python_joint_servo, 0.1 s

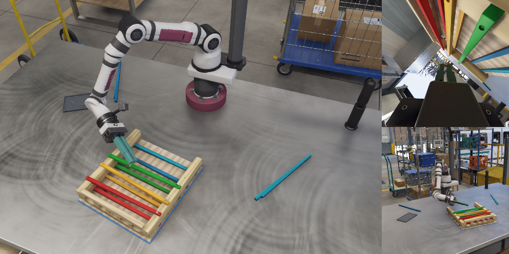R joints 39 60 89 49 93 -36, 476 -82 878, 53 80 -30, -75 26 -61, 6. Camera 1027 354 1741, -63 -26 -73, -36 93 -2
arm.servo_j([0.673, 1.046, 1.554, 0.861, 1.622, -0.630])
arm.gripper.move(0.006)

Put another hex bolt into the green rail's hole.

arm.servo_j([0.577, 1.029, 1.728, 1.078, 1.597, -0.527])
arm.gripper.move(0.000)
